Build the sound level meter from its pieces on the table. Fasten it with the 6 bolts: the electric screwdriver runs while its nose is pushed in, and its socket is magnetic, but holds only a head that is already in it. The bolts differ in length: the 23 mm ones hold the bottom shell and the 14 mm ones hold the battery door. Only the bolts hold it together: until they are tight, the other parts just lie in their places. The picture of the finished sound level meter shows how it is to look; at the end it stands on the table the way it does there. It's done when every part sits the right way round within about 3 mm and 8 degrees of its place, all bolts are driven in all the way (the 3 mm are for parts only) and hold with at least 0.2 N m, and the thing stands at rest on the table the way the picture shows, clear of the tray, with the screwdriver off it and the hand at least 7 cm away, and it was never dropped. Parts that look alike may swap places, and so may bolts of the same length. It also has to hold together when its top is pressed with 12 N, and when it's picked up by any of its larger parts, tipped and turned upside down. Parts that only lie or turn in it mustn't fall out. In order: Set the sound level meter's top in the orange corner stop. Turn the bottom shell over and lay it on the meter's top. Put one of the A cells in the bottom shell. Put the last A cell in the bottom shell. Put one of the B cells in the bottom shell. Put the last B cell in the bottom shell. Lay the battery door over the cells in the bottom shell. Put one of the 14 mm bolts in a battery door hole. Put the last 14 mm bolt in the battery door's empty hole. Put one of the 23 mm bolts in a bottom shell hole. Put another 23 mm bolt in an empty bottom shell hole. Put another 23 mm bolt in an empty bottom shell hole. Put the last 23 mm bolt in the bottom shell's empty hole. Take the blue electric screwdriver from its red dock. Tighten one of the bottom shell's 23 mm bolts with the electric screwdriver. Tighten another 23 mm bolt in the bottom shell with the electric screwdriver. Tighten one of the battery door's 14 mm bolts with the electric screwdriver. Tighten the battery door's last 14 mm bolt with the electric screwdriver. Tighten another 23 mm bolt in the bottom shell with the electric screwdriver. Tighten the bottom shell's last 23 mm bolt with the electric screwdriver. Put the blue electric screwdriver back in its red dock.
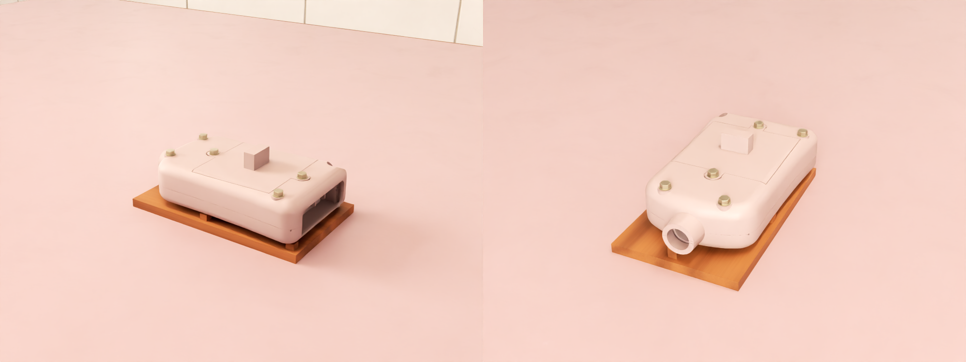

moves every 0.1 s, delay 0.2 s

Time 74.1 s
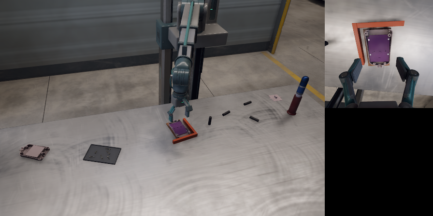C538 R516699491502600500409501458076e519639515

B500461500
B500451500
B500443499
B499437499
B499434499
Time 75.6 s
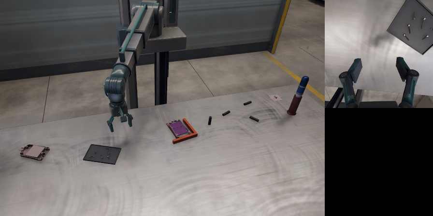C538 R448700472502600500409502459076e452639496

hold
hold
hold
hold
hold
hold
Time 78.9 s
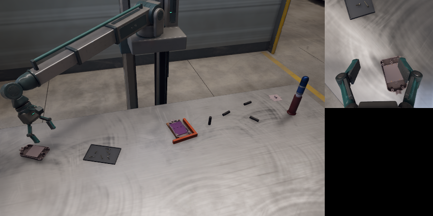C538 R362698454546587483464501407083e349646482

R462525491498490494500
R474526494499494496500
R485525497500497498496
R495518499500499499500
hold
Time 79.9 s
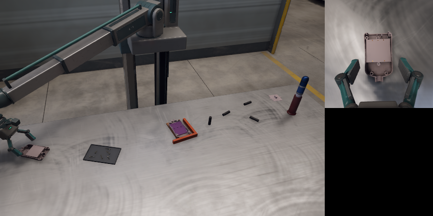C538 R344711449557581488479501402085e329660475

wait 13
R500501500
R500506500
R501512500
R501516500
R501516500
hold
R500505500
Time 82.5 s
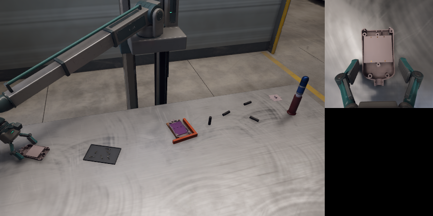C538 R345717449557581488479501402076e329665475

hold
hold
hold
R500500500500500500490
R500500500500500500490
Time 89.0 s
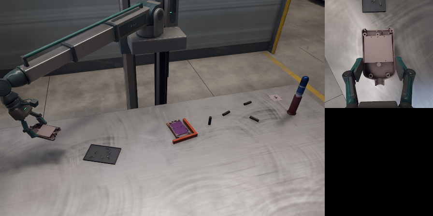C538 R367687456541591495487501401069e359633479

R564489518502494515500
R562491519502494515500
R563494519501494515500
R564495518501493515500
R565495517500493515500
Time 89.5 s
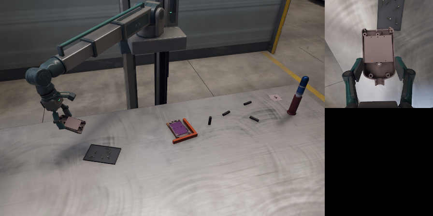C538 R395683464520598500496501400069e396626487

R565494517500493515500
R564494518500494515500
R563494519500494515500
R564494518499494515500
R564494518499494515500
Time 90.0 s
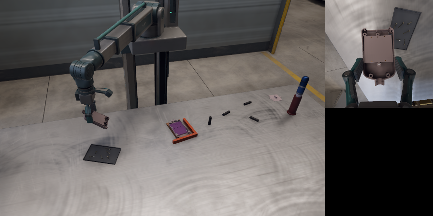C538 R422681472496600501505501400069e433623496

R565494517499494515500
R566494517498494514500
R565493516498493514500
R564493516498493514500
R563492516498493515500
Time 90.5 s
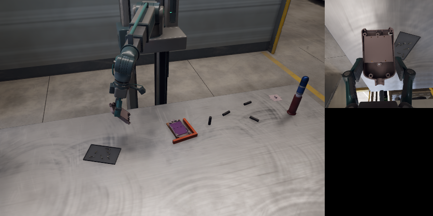C538 R450678480474597497514501401069e467622507

R563493516497494515500
R564492516497494515500
R564493516497494514500
R565494516497494514500
R565495517496494514500
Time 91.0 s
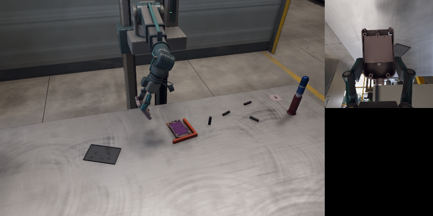C538 R477674487454588490523501403069e500623518

R566497518496493515500
R566498519496493515500
R566500518495494514500
R565501516495494514500
R564504516495494514500
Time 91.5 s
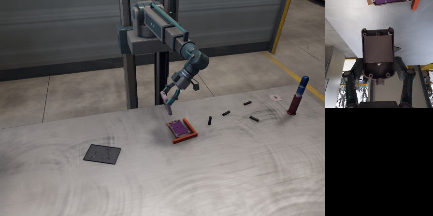C538 R506672495437575479533501405069e532629530

R563508516495494514500
R556520515495495512500
R547533513496495510500
R530547508
R515554503499498503500
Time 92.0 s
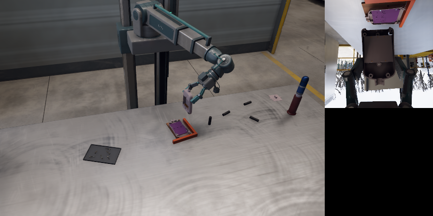C538 R531678502426559468540501408069e559641540

R504550500
R501540499
R501524500
R500511500
hold
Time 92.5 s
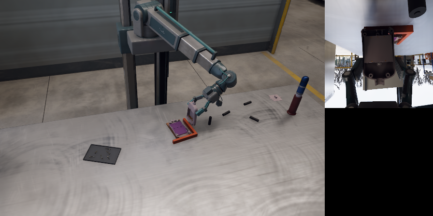C538 R535697502425556466542501409069e563659540

hold
R500500500
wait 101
R499500500
R497502498499500499500
R495503496499501499500
R495504496
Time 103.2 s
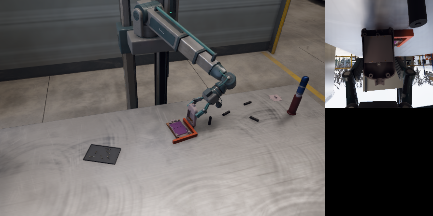C538 R535698502425557466542501409069e563659540

R496503497500500500508
R498502499500500500500
R498501499500500500514
R499501499500500500505
R500500500
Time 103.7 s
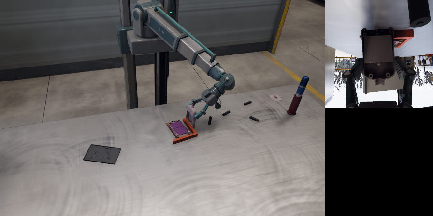C538 R533699501426557466541500409077e561660539

hold
hold
hold
hold
hold
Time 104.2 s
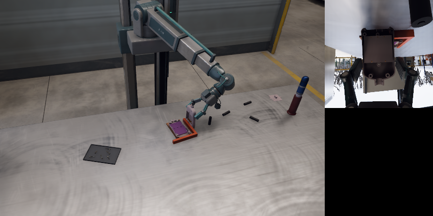C538 R533699501426557466542500409074e561660539

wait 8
R500500500500500500514
hold
hold
hold
hold
hold
R500500500500500499500
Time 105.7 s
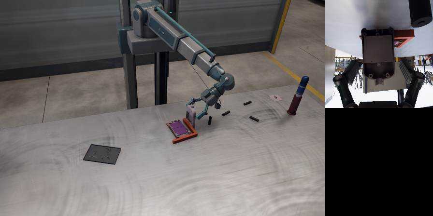C538 R533699501426557466542500409088e561660539

R499500500502500496500
R499501500504500492500
R499502500506500487500
R499504500508500483500
R499504499509500481500
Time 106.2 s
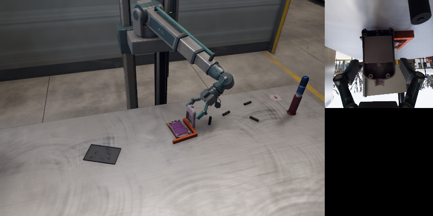C538 R533700501430564468541500409088e559657539

R498504499509500480500
R498504499509500479500
R498503500509500479500
R498504500509500479500
R499504499509500479500
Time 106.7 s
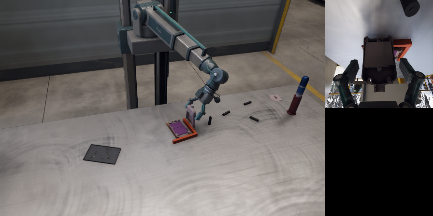C538 R532702501453586479541500409088e547648534

R499504499510500479500
R499503499510500479500
R499503499510500479500
R499502499509500479500
R498502499509500479500
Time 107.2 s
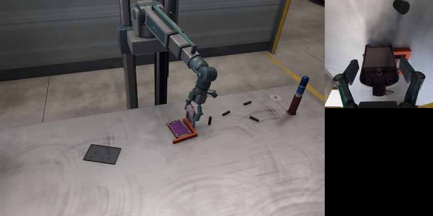C538 R532704500482598493542501409088e533643528

R498502499509500480500
R499502499509500480500
R499502500509500479500
R499502500509500479500
R499502500510500479500
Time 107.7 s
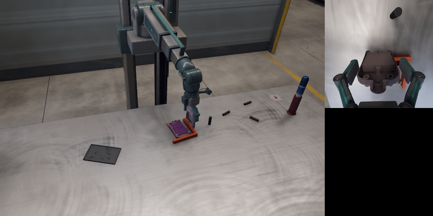C538 R532705500512599506542501409088e518643521

R500502500510500479500
R500502499510500479500
R499502499509500479500
R498502499509500480500
R498502499509499480500
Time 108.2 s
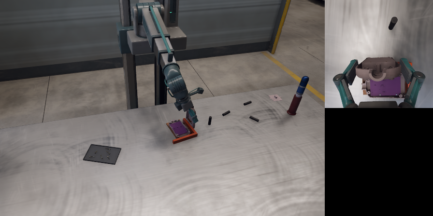C538 R532706500542589520542501409088e503649513

R498502499509499479500
R498501499509500479500
R498501500510500479500
R498501499510500479500
R499501499510500480500
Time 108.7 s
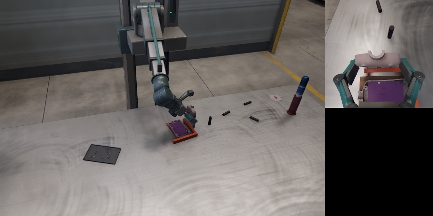C538 R531706500566568531543500410088e491659507

R498501498509500480500
R498500499508500482500
R498501499507500484500
R498501500505500489500
R499501500503500494500
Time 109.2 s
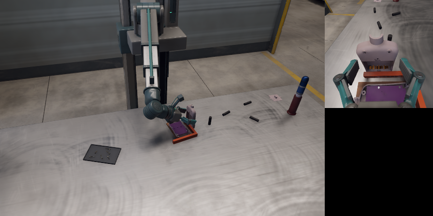C538 R531707500582542539543500410088e483673501

hold
hold
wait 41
R500500500500500500494
R500500501500500501500
R500501501499501502486
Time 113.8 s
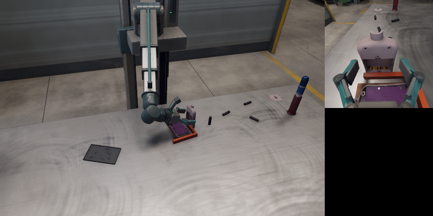C538 R531707500584537540543500410088e482675501

hold
hold
hold
R500500500500500500492
hold
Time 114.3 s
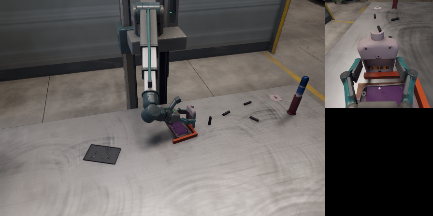C538 R531707500584539539542500409074e482675501

hold
hold
R500500500500500500490
R500500500500500500490
R500500500500500500490
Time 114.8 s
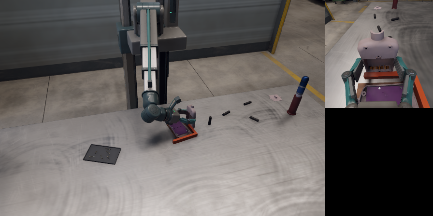C538 R531707500584539539542500409070e482675501

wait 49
R500497500
R500487500
R500477500500500501500
R499469500498499505500
R498471499496498509500
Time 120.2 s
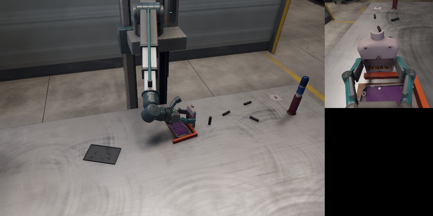C538 R531705500584539539542500409070e482671502

R497480498493496514500
R496491497491496518500
R495497497490495520500
R494500497490495521500
R494501496489495521500
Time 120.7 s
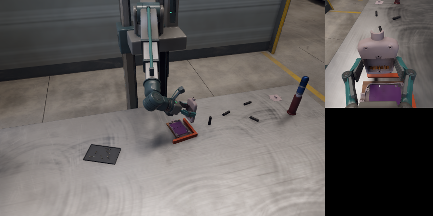C538 R529696499573556538546500411070e487655502

R494501496489496521500
R494502496488496520500
R494502496488495520500
R494503497488494520500
R494502496488493519500
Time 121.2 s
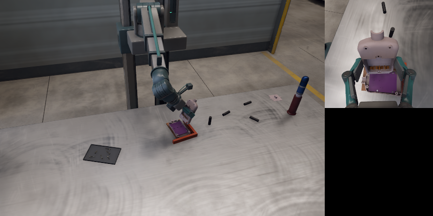C538 R526696497550581531552501414070e496644505

R493502496488491518500
R493502496488490517500
R493502496487488517500
R494502496487487516500
R494502496488485514500
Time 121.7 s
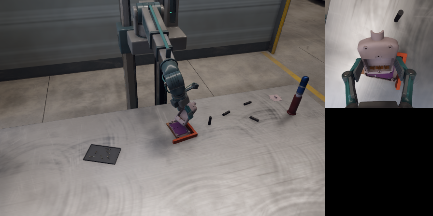C538 R523697495522596519561501421070e507638511

R494502496488484512500
R494502495488482511500
R495501496489481510500
R495501496489480508500
R496501496490480507500
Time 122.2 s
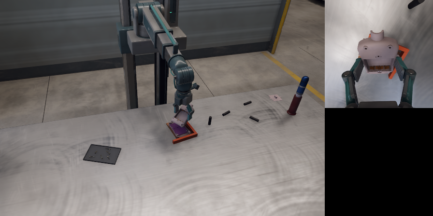C538 R521698493501600503578501438070e514638517

R496501496490479505500
R496501497491479504500
R495501497492478503500
R495501497493478503500
R496501497493478502500
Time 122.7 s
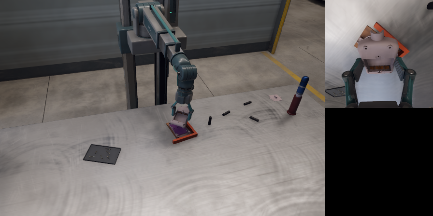C538 R519699491494599487593501464070e515639524

R497501497493478502500
R497502498493478501500
R497502498494479500500
R497502497494479500500
R497502497494480500500
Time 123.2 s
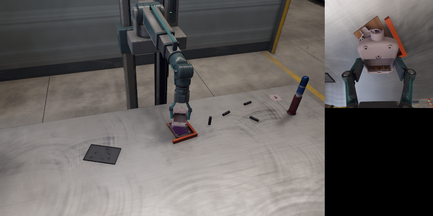C538 R518699490498597475600502497070e511640530

R497503497494481499500
R497505497495482499500
R498506498495483499500
R498509498495484499500
R498512499496487499500
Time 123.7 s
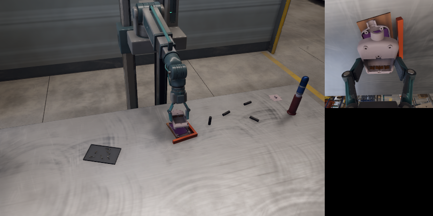C538 R517701489507594468597501526070e505643532

R499514499497490499500
R500511499499494499500
hold
hold
hold
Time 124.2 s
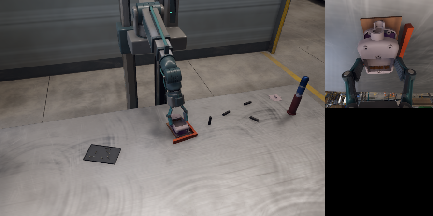C538 R516706488514593465591502541070e502647533

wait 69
R500502500499500501500
R500506501499500502500
R500510501498500502500
R500512502499500502500
R500510501
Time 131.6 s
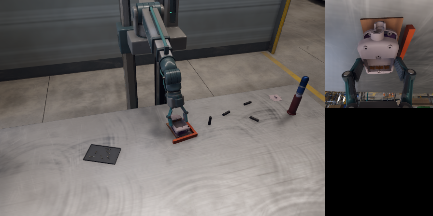C538 R516707488513592464591503541070e502648533

hold
hold
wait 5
R501501500
R501503500
R501504500
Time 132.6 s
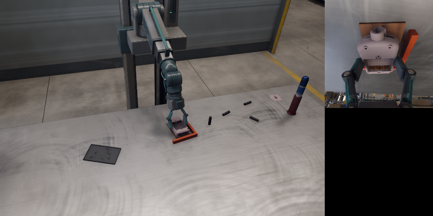C538 R516710489512592464591504541070e503651534

R500504500
R500503500
R500503500
hold
R500502499
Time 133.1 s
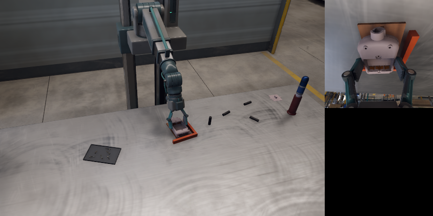C538 R517711489512592463591504541070e503652534

hold
R501501498
hold
R502501498
hold
R503501499
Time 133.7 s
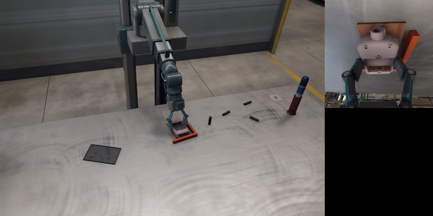C538 R517711488513592464591504541070e503652533

R503501499500500500500
R504501499
R505501499500500499500
R506502499
R506502500501500499500
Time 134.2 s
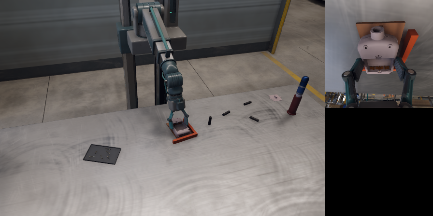C538 R518711488513592464591504541070e504652533

R506502500501500499500
R506501500
R506501500500500499500
R506501500
hold
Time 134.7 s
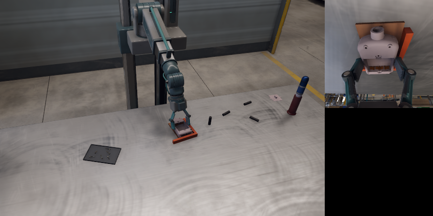C538 R520711488514592465591502542070e505652533

R505501499
R505501499500499499500
R504501499
R503501499
R502501499
R501501499
hold
R501501499500499499500
